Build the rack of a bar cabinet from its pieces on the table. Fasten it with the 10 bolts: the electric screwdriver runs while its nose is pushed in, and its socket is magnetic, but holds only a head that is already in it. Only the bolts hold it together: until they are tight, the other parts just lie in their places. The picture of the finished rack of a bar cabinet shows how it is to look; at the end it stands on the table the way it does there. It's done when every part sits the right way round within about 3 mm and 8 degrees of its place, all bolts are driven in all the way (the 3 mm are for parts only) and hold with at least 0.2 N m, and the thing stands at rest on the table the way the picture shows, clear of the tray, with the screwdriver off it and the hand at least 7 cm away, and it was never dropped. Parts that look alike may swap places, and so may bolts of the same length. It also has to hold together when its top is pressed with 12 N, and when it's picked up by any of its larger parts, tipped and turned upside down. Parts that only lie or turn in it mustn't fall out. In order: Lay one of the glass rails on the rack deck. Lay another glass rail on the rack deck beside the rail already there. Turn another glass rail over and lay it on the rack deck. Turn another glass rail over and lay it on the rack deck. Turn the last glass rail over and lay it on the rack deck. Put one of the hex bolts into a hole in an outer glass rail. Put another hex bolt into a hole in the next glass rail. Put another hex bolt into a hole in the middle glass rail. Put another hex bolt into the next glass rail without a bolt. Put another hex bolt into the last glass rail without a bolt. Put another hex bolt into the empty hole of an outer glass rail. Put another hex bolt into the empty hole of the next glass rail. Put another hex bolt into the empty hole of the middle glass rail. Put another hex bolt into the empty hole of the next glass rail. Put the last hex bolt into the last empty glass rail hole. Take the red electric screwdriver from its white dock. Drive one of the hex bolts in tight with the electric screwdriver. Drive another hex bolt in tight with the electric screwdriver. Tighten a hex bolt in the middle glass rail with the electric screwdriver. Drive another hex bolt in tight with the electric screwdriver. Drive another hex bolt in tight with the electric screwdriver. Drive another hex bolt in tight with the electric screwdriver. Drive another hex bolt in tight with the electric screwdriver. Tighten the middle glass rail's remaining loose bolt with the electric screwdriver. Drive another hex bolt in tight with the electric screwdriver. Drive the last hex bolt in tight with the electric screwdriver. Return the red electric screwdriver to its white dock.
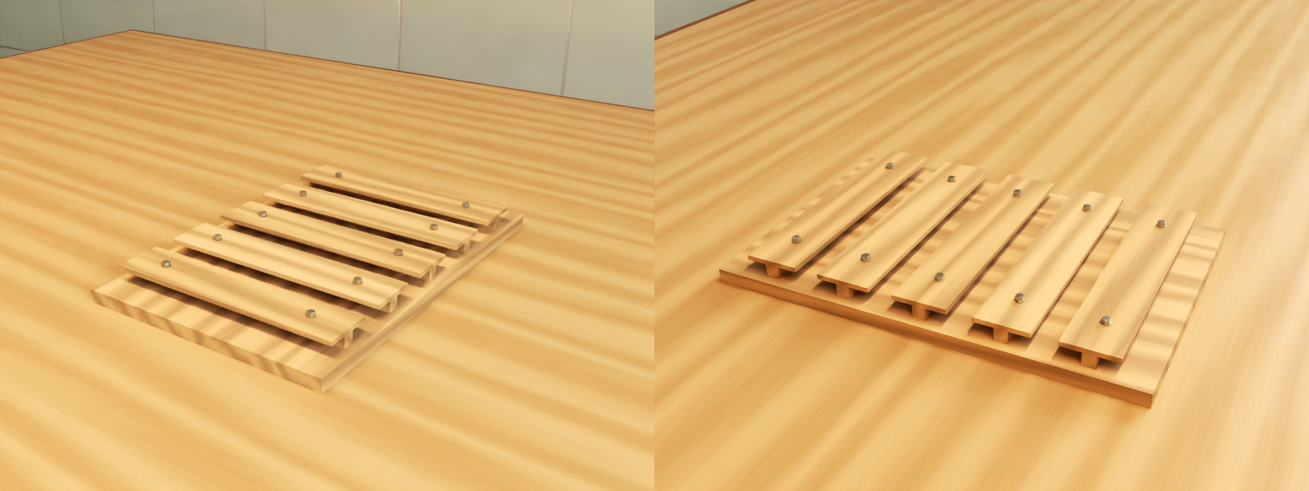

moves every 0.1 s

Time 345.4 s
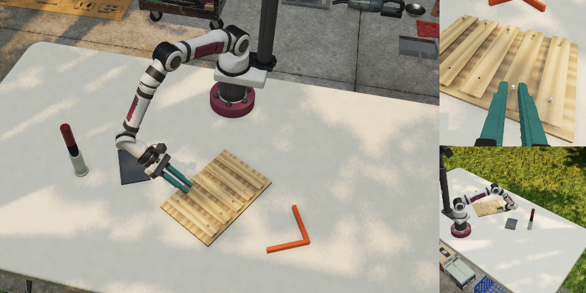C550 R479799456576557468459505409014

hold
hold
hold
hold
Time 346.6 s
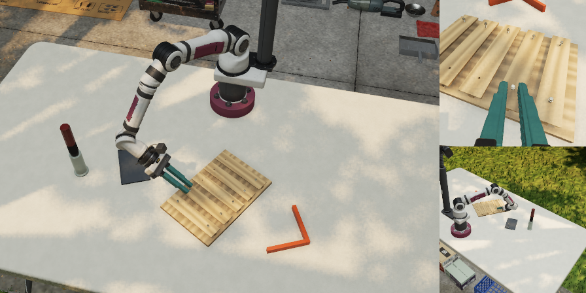C550 R479799456576557468459505409014

hold
hold
hold
hold
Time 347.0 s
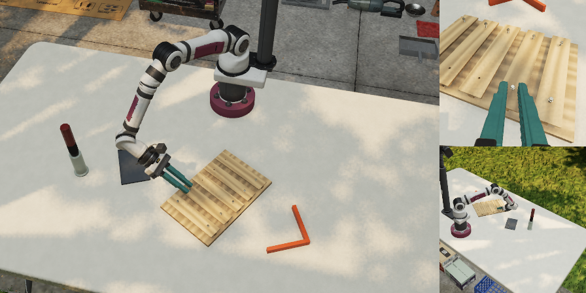C550 R479799456576557468459505409014

hold
hold
hold
hold
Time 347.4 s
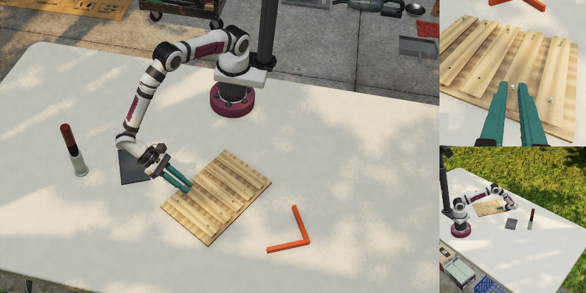C550 R479799456576557468459505409014

hold
hold
hold
hold
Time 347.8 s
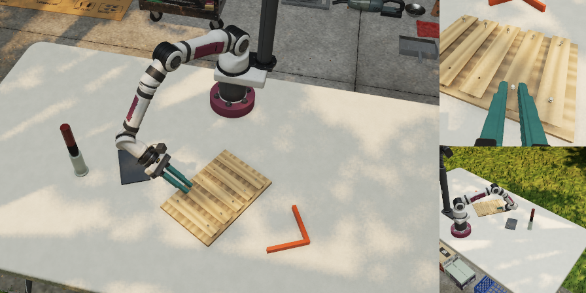C550 R479799456576557468459505409014

hold
hold
hold
hold
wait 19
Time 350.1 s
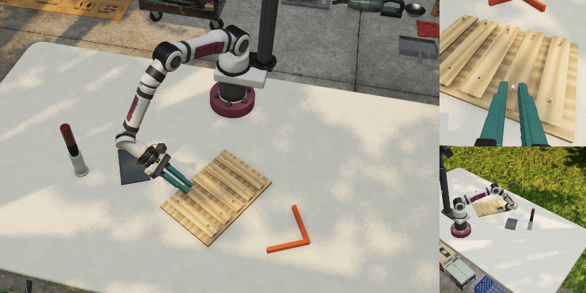C550 R479799456576557468459505409014

R500496500
R499489501501500500500
R497486502505498502500
R495487503510496505500
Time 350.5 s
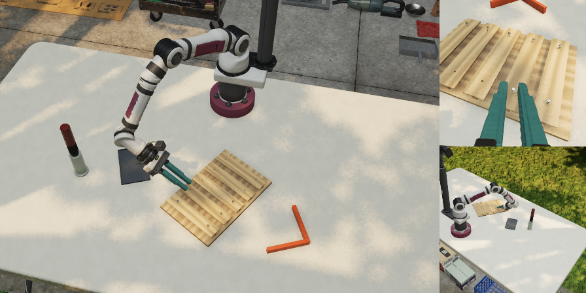C550 R478795456576559472460509409014

R493491505514495507500
R491494506515494509500
R491497506516494510500
R491497507516494511500
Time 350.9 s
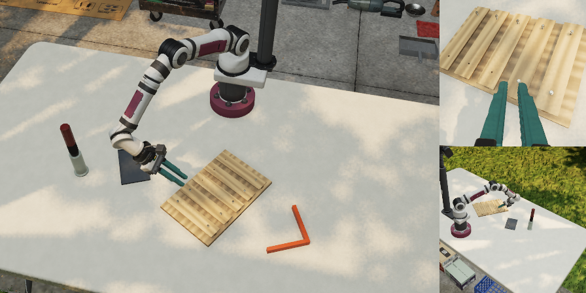C550 R474792458568573493465524409014

R490498507515495512500
R490499507514494512500
R490499507514494513500
R490499508513494514500
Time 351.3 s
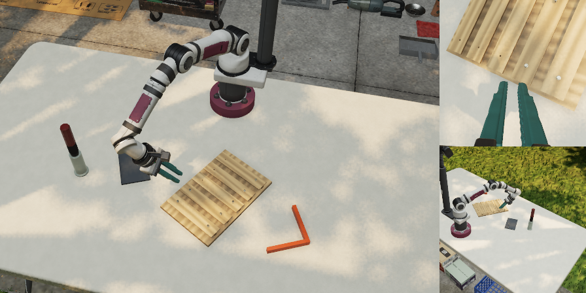C550 R470791461554583514467536413014

R490499507512494515500
R490500507511493515500
R489500508510493515500
R489500508509493516500
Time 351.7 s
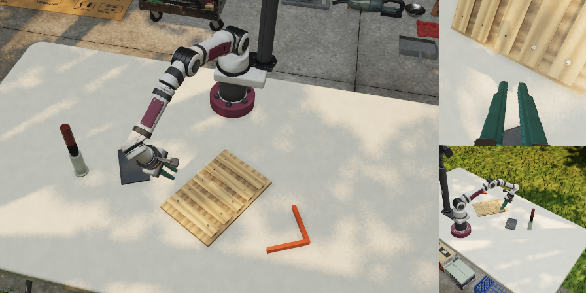C550 R466791464533589532466542416014

R489501508508492517500
R488501508507491517500
R488501509505491517500
R488501510504491517500
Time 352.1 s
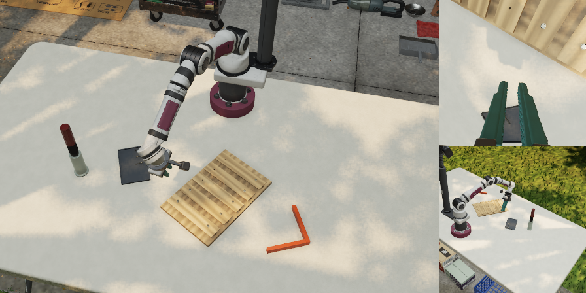C550 R462792468506591542466542416014

R487501510502490517500
R486501510501489517500
R486502509499488516500
R486502509498488515500
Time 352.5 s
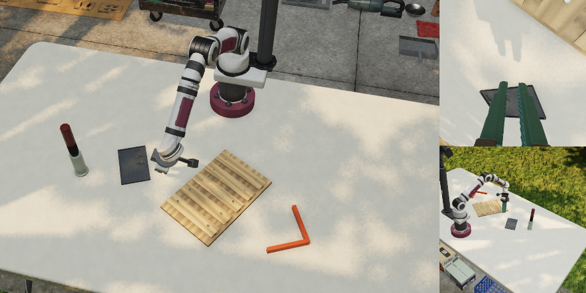C550 R456793472478588541471534411014

R485502510496487514500
R485503511495486513500
R485504511493485511500
R484504511492485509500
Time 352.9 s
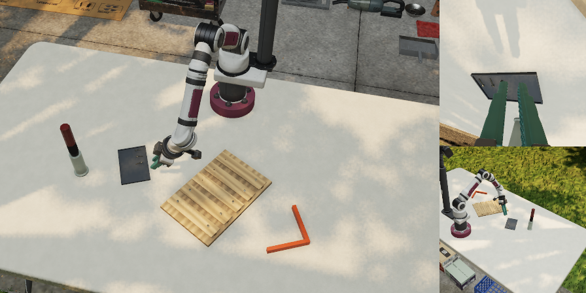C550 R450795477455585526485522404014

R483504512492484507500
R484505511492483505500
R484506511491483502500
R484507511491483499500
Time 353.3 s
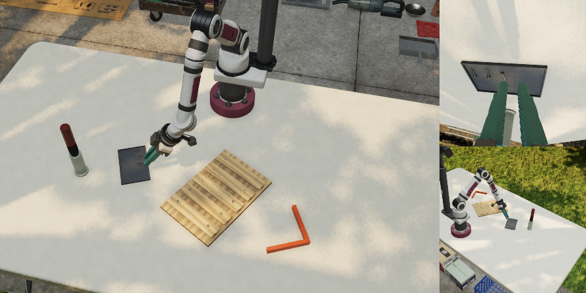C550 R443797482447585503508509401014

R484508511493484496500
R485510511495485495500
R489511509497489496500
R494510506498494497500
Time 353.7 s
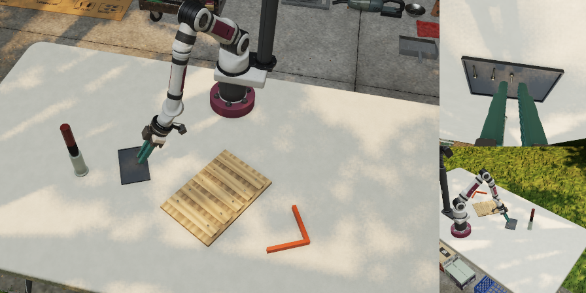C550 R437801487453587488527501404014

R498507502499497499500
R499503500
hold
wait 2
R500500500
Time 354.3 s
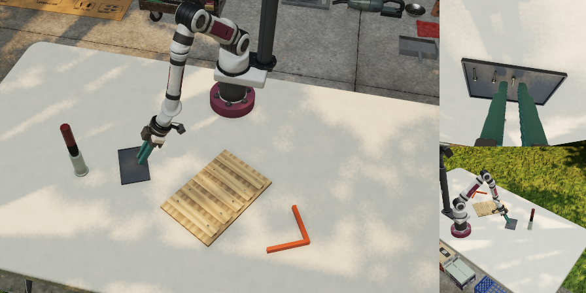C550 R437802487454588486529500404014

hold
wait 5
R500502500
R500505500
R499506500
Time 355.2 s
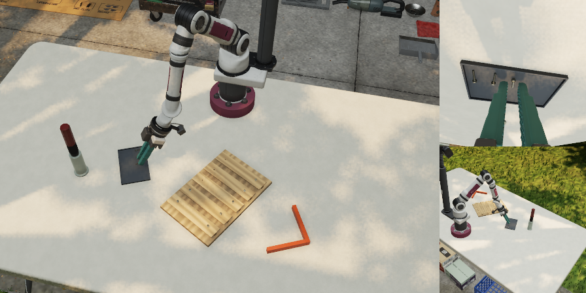C550 R437804487454588487529501404014

R499506500
R500504500
R500503500
hold
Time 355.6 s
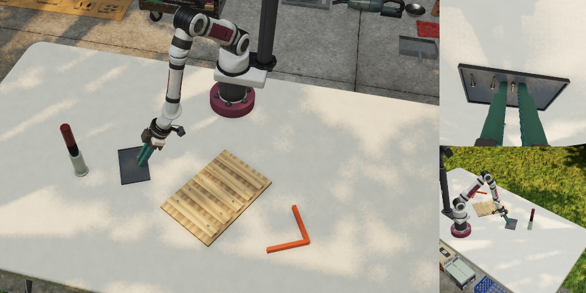C550 R437805487454588487529501404014

hold
R500501500500500500486
hold
hold
